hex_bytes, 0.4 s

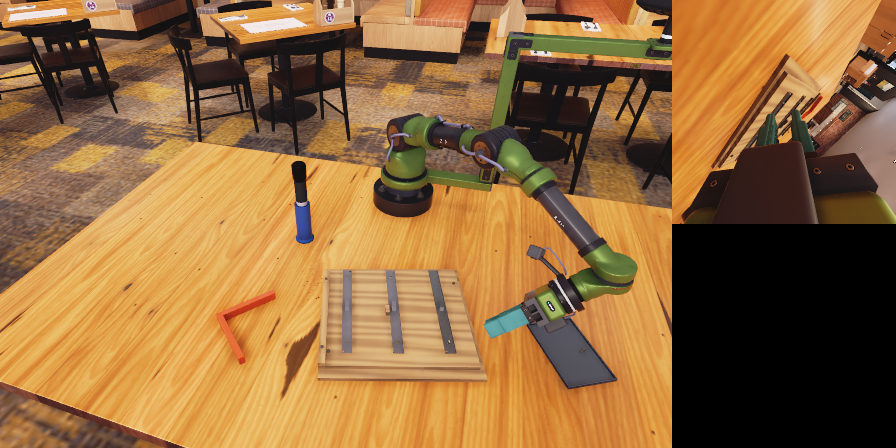R 278 650 531, -81 59 -2, -40 -57 -72, 22. Camera 720, -1 60 80, 100 2 0

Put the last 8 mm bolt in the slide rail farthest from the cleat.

8ED74E67696194FD5EC3B
